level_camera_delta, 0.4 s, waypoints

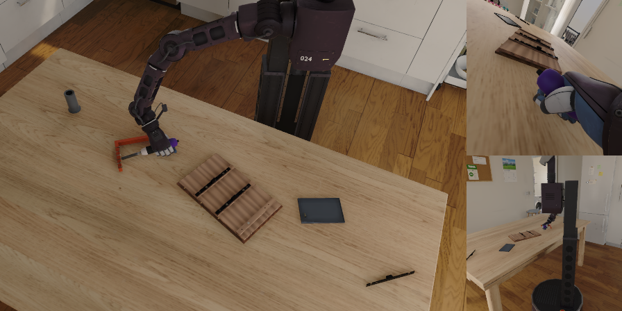R -162 1207 945, 32 95 -3, 43 -17 -89, 0, tips 30 51 88, 17 30 65, 5 28 63, -7 23 59, -18 24 56. Base. Camera 1208, 4 79 62, 100 -6 0

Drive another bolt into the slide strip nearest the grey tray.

R498500499500500501500t499510494i501508478m500509477r499511480l500510484 B500500500
